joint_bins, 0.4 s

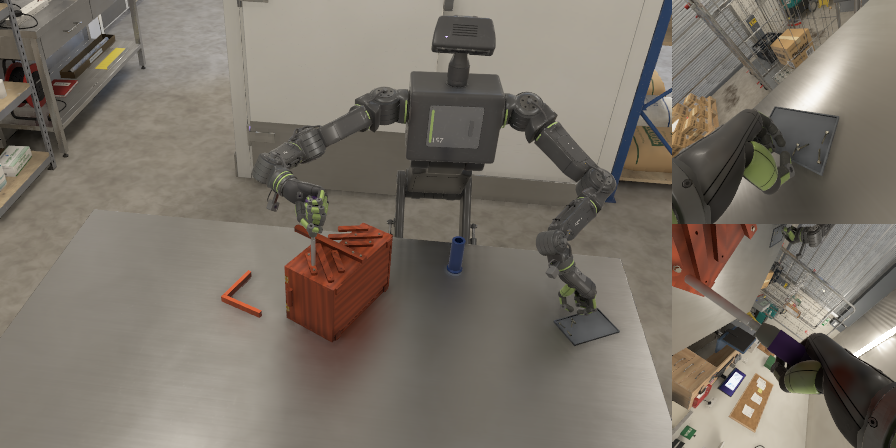R joints 81 46 -46 43 -54 64 27, 713 -377 1139, 98 17 -12, -18 98 -10, 0, tips 35 64 103, 20 37 69, 5 36 68, -9 32 63, -22 38 55. L joints 61 40 -72 81 32 -94 113, 573 331 782, 10 -3 -99, -31 -95 0, 1, tips 18 -35 106, 18 -58 108, 7 -43 74, -10 -40 66, -22 -39 60. Torso joints 366. Base. Camera 1960 -254 2090, -80 -5 -60, -7 100 1

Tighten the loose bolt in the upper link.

122 129 129 132 130 125 126 0 128 128 128 128 128 128 128 128 128 128 128 128 128 128 128 128 128 128 128 128 128 128 3 128 128 128 128 128 128 128 128 128 128 128 128 128 128 128 128 128 128 128
